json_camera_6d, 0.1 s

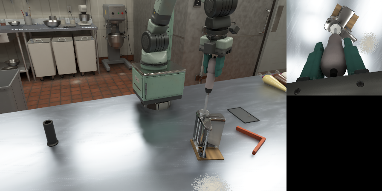R 252 -90 701, 9 84 53, 66 35 -66, 35. Camera 579, 1 -90 -44
{"arm": {"position": [0.252, -0.090, 0.701], "rotation": [0.746, -0.408, 0.527, 0.660, 0.350, -0.664], "gripper": 0.035}}

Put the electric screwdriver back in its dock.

{"arm": {"position": [0.252, -0.089, 0.702], "rotation": [0.746, -0.408, 0.527, 0.661, 0.350, -0.664], "gripper": 0.026}}
